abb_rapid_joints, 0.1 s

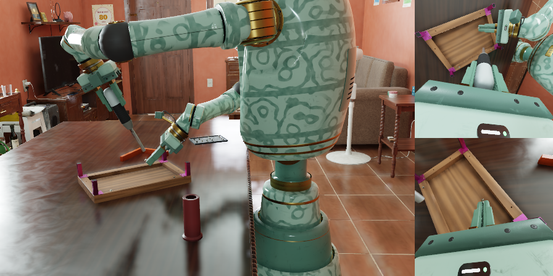R joints 40 12 -80 91 16 -69 -101, 457 64 51, 63 33 -70, 46 -89 0, 2. L joints 87 38 -83 78 147 -116 7, 490 189 264, -33 -29 -90, -88 -24 40, 32. Torso joints 369. Base. Camera -226 1250 483, 36 -90 -26, -93 -37 -3
T_ROB_R: MoveAbsJ [39.7,11.5,-79.6,91.1,15.8,-69.4,-100.9], vmax, fine, tool0;
T_ROB_R: g_MoveTo 1.7;
T_ROB_L: MoveAbsJ [86.9,37.7,-82.7,77.5,147.1,-116.0,6.8], vmax, fine, tool0;
T_ROB_L: g_MoveTo 32.0;
Set_torso [369.1];
Set_base [0.0,0.0,0.0];

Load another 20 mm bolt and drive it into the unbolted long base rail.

T_ROB_R: MoveAbsJ [39.6,12.2,-80.0,94.4,15.5,-70.2,-101.2], vmax, fine, tool0;
T_ROB_R: g_MoveTo 0.0;
T_ROB_L: MoveAbsJ [86.5,36.0,-82.3,74.5,149.6,-116.6,5.8], vmax, fine, tool0;
T_ROB_L: g_MoveTo 22.0;
Set_base [0.0,-0.1,0.0];
